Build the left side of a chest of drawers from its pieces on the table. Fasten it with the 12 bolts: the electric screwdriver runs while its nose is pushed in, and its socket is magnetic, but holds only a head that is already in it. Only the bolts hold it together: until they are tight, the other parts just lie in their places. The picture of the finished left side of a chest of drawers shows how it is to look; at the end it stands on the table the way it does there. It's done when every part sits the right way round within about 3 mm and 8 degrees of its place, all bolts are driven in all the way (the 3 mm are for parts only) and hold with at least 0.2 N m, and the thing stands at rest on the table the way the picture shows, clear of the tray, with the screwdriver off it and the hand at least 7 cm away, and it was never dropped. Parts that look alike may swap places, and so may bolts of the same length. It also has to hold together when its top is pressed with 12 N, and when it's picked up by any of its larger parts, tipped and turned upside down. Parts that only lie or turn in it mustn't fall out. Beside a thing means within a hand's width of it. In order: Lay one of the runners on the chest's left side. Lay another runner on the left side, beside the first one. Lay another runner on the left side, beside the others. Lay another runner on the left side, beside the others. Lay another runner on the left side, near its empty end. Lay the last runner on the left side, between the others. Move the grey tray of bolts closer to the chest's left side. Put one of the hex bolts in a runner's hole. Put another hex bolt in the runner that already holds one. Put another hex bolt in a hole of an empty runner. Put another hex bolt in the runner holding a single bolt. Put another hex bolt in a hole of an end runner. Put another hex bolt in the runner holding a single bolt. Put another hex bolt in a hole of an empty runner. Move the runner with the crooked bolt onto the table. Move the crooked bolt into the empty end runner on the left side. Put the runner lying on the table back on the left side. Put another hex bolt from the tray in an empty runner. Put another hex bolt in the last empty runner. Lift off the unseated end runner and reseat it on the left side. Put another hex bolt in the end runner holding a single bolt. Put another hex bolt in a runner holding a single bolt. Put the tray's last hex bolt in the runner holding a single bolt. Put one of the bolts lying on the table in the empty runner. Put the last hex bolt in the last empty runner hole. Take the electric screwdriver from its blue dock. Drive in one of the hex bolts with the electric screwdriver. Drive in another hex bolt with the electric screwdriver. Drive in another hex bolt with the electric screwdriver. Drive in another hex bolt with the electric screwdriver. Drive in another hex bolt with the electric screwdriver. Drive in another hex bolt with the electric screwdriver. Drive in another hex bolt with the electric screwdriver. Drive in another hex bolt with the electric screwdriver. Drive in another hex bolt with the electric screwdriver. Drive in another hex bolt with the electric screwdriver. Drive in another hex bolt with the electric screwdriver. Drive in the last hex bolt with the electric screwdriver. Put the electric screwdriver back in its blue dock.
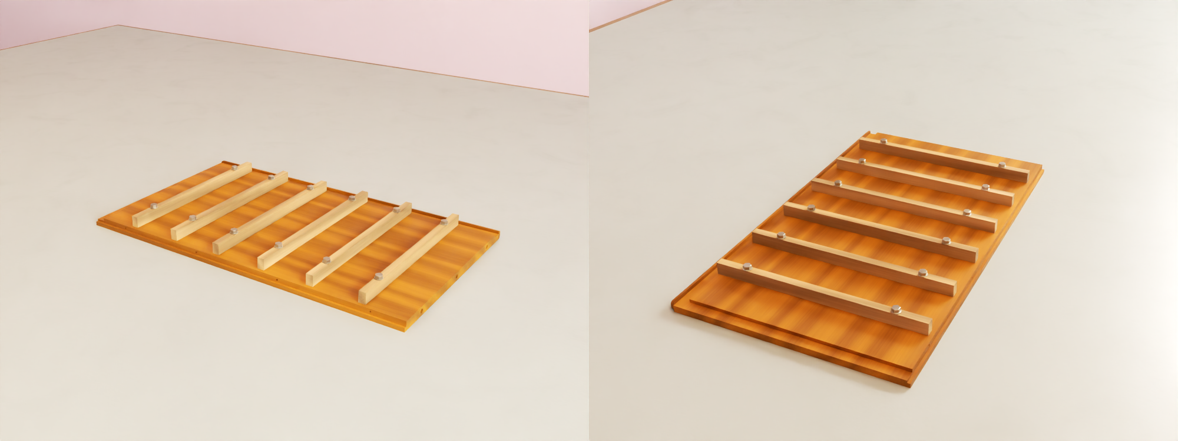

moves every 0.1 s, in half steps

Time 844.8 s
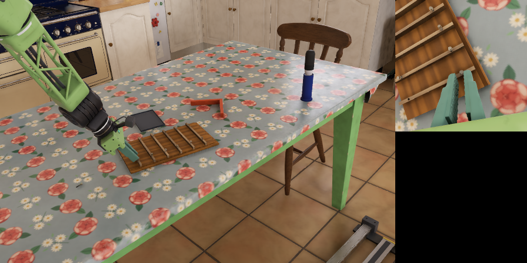C530 R441656476546587518524508403012e396507400

R491472493495498509500
R486474490492496515500
R480484489489494522500
R478496487488494526500
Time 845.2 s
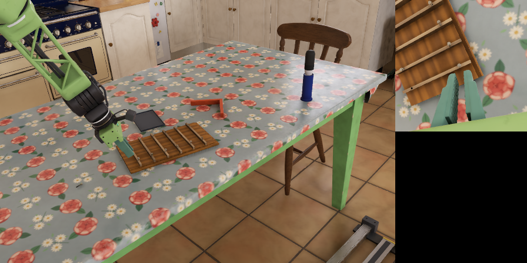C530 R437651474533593513526504404012e398502396

R476502488488494526500
R476502488486494528500
R474502488485494531500
R472504486485492533500
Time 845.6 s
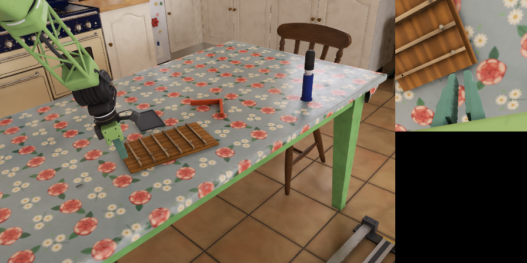C530 R432651471513599504530500405012e402502395

R469504485485492533500
R469504485483492535500
R468504487483492535500
R467506485483492535500
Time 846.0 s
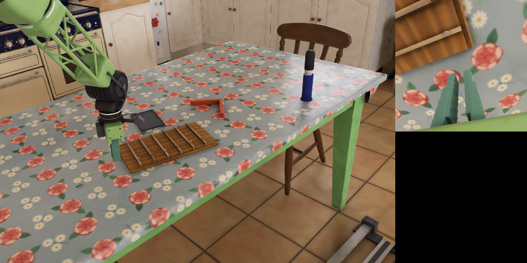C530 R425652468489599493536498407012e407505396

R469502483481492535500
R471502482482492537500
R471504482484490537500
R469504481483490535500
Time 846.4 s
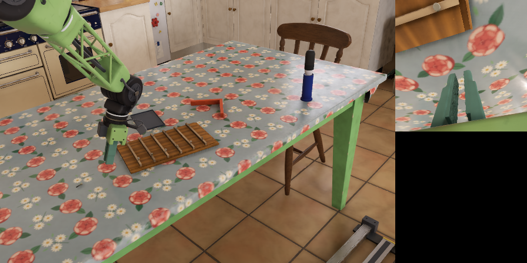C530 R418652465465591480544497410012e412512399

R469500481481492533500
R471502480481492535500
R471500480481492535500
R470502478481492535500
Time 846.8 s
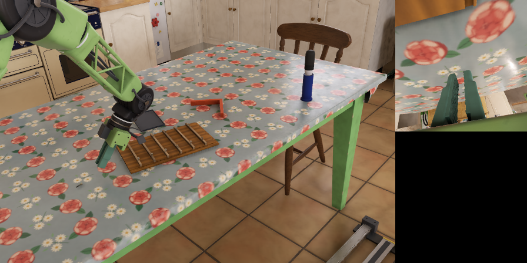C530 R412652461446577466550497413012e417522403

R471500480483492535500
R477500483485494531500
R482500487486494527500
R486500490489496520500
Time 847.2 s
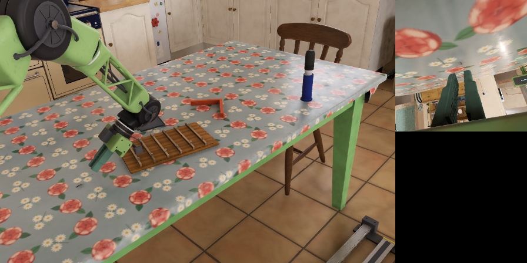C530 R407652458433560456554500416012e420532408

R491500491494496511500
R495498495497498507500
hold
hold
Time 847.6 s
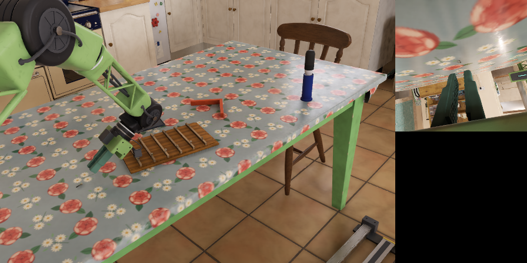C530 R406652457431556454555500417012e420535409

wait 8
R498502500
R495504497
R489506494
R480510487500502500500
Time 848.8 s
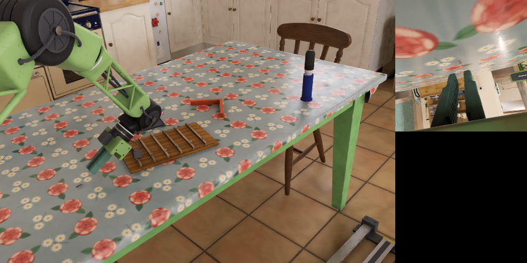C530 R405652456431556454555500417012e420534409

R471516484
R471518482
R473518486500502498500
R480516489
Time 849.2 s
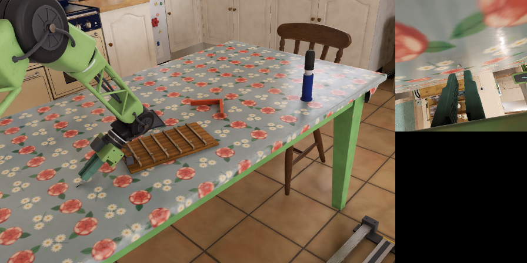C530 R400656453431556455554500416012e417533409

R487514492
R493512495
R495510497
R498508498
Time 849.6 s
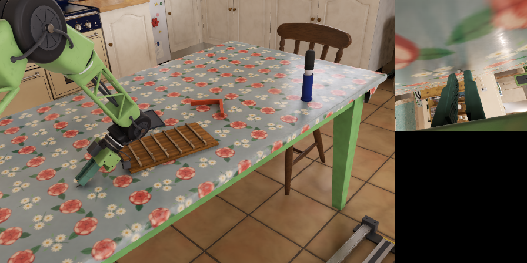C530 R397658452431557456554500416012e416534410

R498508498
hold
R500504498
hold
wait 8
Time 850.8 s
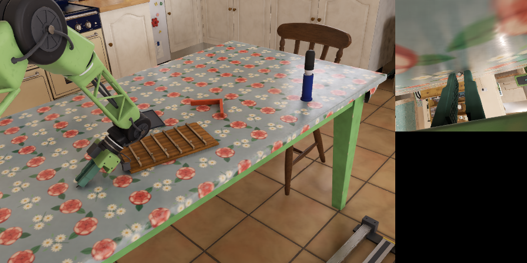C530 R397659451430556456554500416012e416534410

R500504498500500500494
R500504498500500500494
R500504498500500500494
hold
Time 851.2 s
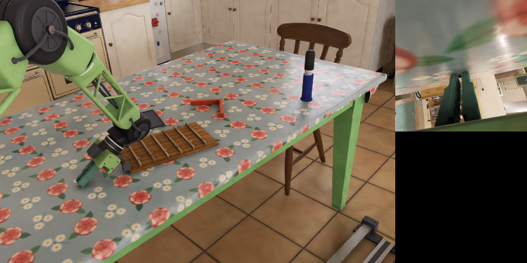C530 R397660451430556456554500416006e416534410

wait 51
R500502498500500500503
hold
hold
hold
